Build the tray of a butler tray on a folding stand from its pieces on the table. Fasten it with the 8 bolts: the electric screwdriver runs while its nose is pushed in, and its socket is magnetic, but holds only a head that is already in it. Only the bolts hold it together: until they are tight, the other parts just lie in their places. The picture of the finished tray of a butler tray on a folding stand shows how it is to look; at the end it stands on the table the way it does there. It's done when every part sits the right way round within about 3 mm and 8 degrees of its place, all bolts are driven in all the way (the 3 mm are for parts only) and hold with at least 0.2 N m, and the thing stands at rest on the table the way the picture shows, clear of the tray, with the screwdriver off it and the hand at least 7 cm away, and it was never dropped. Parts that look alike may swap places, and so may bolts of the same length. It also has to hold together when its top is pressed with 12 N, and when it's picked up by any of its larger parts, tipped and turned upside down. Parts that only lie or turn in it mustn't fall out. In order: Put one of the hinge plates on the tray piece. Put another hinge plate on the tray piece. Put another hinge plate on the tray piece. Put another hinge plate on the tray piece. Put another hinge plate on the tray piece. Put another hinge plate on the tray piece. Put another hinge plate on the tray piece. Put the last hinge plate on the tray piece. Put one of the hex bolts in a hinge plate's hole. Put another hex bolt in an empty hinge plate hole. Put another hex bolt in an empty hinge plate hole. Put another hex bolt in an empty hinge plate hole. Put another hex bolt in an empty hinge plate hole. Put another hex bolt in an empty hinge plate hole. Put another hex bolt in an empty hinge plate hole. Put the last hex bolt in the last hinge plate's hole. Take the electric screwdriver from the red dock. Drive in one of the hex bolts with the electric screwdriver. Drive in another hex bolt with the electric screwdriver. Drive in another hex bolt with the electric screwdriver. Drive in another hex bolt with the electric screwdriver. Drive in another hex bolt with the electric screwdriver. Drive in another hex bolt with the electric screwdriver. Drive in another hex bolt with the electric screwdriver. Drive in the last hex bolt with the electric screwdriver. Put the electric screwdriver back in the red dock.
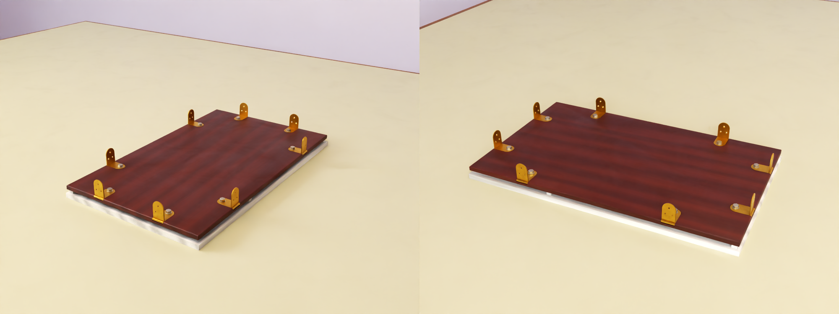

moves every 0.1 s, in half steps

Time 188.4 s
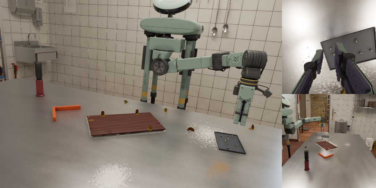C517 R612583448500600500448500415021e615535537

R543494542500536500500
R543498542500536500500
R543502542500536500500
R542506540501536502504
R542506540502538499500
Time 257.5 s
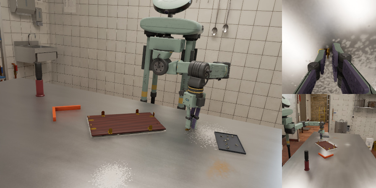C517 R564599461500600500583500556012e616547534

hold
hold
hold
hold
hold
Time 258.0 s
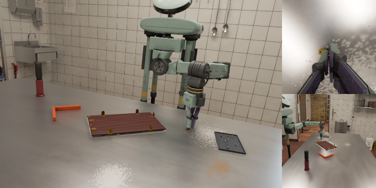C517 R564599461500600500583500556000e616547534

hold
hold
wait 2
R500498500
R500480500
R498456501
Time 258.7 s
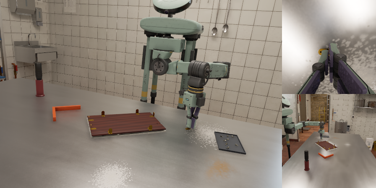C517 R564598461500600500583500556000e616546534

R486442502503506501500
R470438502507512501500
R452446502510516502500e470450472
R441454500511516504500e464446468
R448470501509514505500
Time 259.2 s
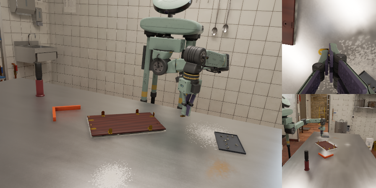C517 R554583461498600506588498547000e610536529

R460484503506510504500
R472496501503506503500
R472500501503506503500
R462508504505508502500
R445518505506512504500
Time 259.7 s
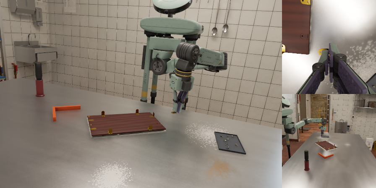C517 R545581462496599511592499540000e605535523

R441532505507514506500
R446544502507512506500
R466546502506508504500
R485542500
R496526500
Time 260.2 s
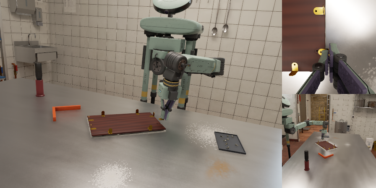C517 R534592463494598517595500532000e600541517

R500510500
hold
hold
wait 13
R497502499
R492506497
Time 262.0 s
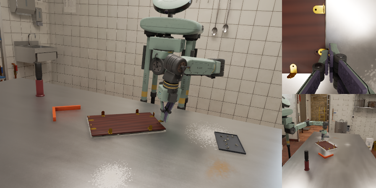C517 R534593463494598517595500532000e600542517

R490510498
R490510498
R493508499
R497506499
R500506500
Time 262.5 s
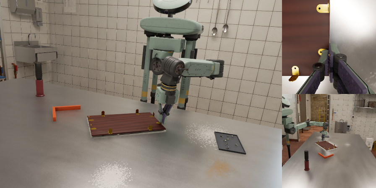C517 R532595462494598517595500532000e599543515

hold
hold
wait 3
R499500498
R498500496
R499500494497500499500
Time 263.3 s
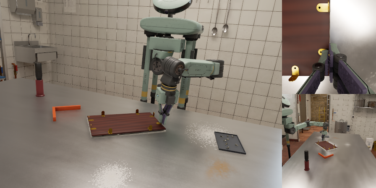C517 R532595462494598517595500532000e599543515

R500502496495500498500
R499502498492500497500
R501502502487500495500
R499502503482500495500
R497502503482500495500
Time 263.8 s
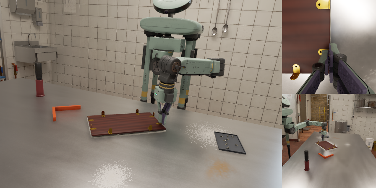C517 R531596462498600505595500532000e601541517

R497502503487500495500
R496502502492500497500
hold
hold
hold
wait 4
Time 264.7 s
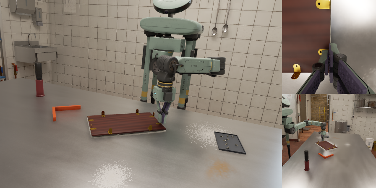C517 R531596462500600500595500532000e602540518

R498502501500500500514
hold
R498500501500500500508
R500494500
R499486498500500500497
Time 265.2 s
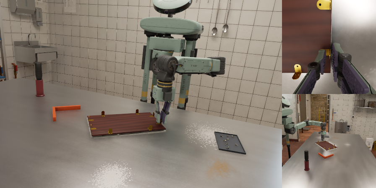C517 R531595462500600500595500532013e602540518

R500472496
R501458493500500500507
R504456489
R505460487
R506474489
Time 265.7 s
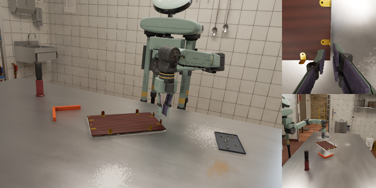C517 R532585460500600500595500532019e600535518

hold
hold
hold
hold
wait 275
B507496500
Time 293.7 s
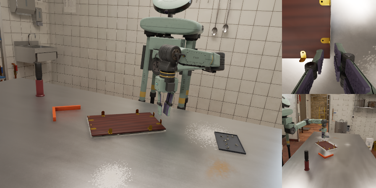C517 R532585460500600500595500532019e600535518

B519490500
R497502499 B528486500
B526487500
B514493500
hold
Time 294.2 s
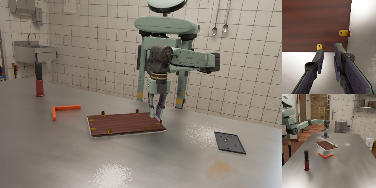C517 R523585452500600500595500532019e591535510

hold
hold
hold
hold
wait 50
R505500498500494500500
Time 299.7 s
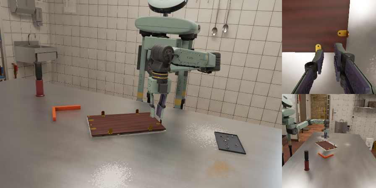C517 R524585452500600500595500532019e592535510

R519500494500484500500
R533498490500474500500
R542494490500466500500
R545494489500462500503
R546496486500460500500
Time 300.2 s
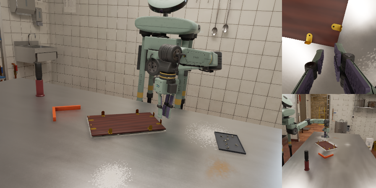C517 R532584450500600500584500554021e595534514

R545498484500460500497
R546498486500462500500
R547498488500462500494
R545498489499462498500
R546498486499462498500
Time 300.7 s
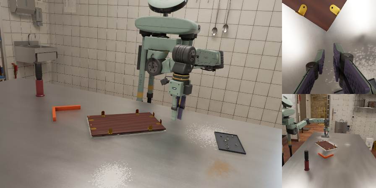C517 R544583446500600500560500580016e598533518

R547498483500462500500
R547498483500462500500
R546500486500460500500
R545500489498460501503
R547500488498462501503
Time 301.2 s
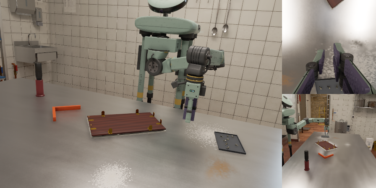C517 R557583442499600500527500596016e600532521

R546500486499462498503
R544500487499462498494
R541500488500462500500
R545500489500460500500
R545500489500462500500
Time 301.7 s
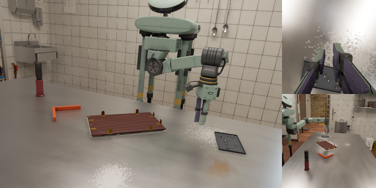C517 R569583439500600500492500600014e602531523

R543502489500462500500
R543504489500462500500
R543508488499462498500
R540510487499462498503
R541512488500460500503
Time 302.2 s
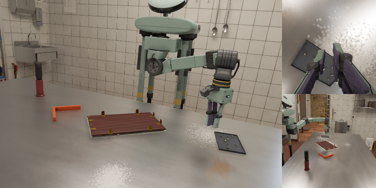C517 R580584436500600500458500591015e602532523

R539514489500462500496
R539518489500462500500
R536522488499462498500
R537526490499462498500
R535524491500464500500
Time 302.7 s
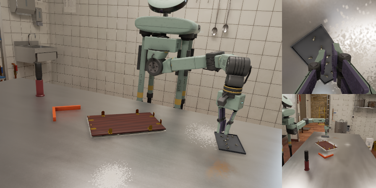C517 R590589433500600500429500570011e602534522

R529522491500470500500
R519516494500480500500
R509508496499490498500
hold
hold
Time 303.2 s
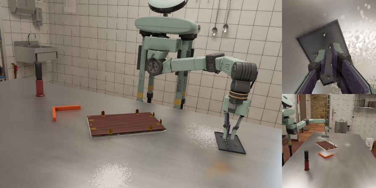C517 R595593431500600500418500558011e602536521

hold
hold
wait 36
R497506499500504500504
R490516493500514500500
R489526490500520500500
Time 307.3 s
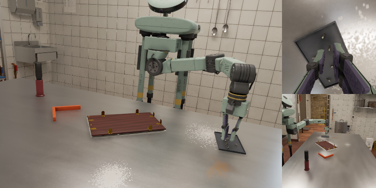C517 R593595430500600500422500563014e602536521

R491528491500516500497
R496524495500510500500
R497518499
R498512501
R500506500
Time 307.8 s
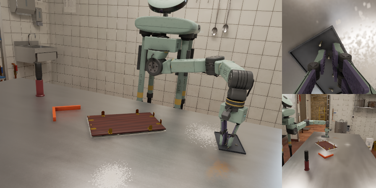C517 R592600430500600500427500568012e601539520

R500502500
R500500500500500500494
R500500500500500500488
hold
hold
hold
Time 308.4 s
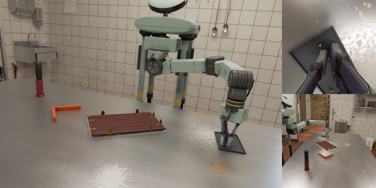C517 R593600430500600500427500568006e602539520

hold
hold
hold
hold
hold
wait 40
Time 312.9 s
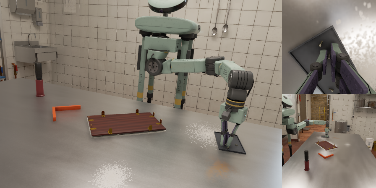C517 R593600430500600500427500568006e602539520

R497484499
R494462501500498500500
R476448504500494500500
R451448509500488500500
R427458513500484500500
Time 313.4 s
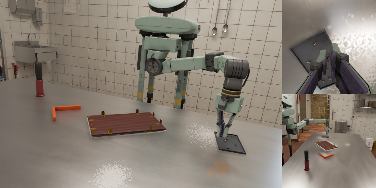C517 R585590431500600500423501563006e600534520

R412468518501480502500
R403480524501478502500
R400488525501478502500
R397494524501478502500
R394498523501478502500
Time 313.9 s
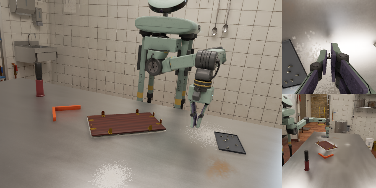C517 R559586437500600500412500547006e598528519

R393500521500480500500
R392498522500480500500
R390498523501480502500
R390502523501478502500e466496467
R392502522500478500500e465514461
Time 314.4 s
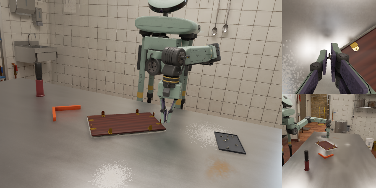C517 R531586443500600500404500529006e590525513

R391500520500478500500
R395500521501480502500
R402500520501480502500
R400500521501478502500
R395498521500478500500
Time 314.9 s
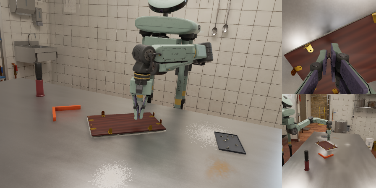C517 R503586448500600500400500509006e577524503

R392498522500478500500e438514460
R394498523498480501500e438524460
R394500523498480501500
R400500521500478500500
R400500521501478502500
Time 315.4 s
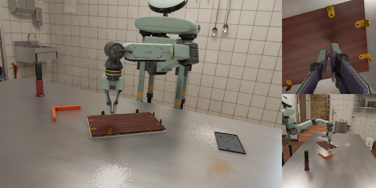C517 R475586454500600500401500490006e558526494

R398500522501480502500
R393500521498480501500
R392500518498478501500
R394500519498478501500
R393502521500478500500
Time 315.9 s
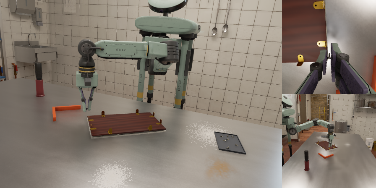C517 R447586460500600500405501470006e535525490

R394502523498480501500
R398502522499480503500
R400506521499480503500
R409512517498482501500
R419518514498484501500
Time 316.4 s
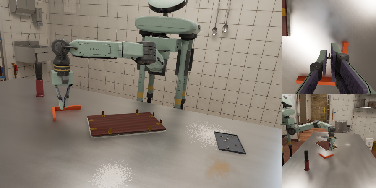C517 R421587465500600500411500454006e509528492

R431522513498484501500
R446524511500486500500
R456522509500490500500
R474516505
R490506502499498503500
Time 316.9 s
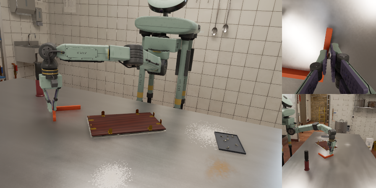C517 R409593467501600500416500446006e495532496

hold
hold
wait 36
R502502499
R504508498
R507514497
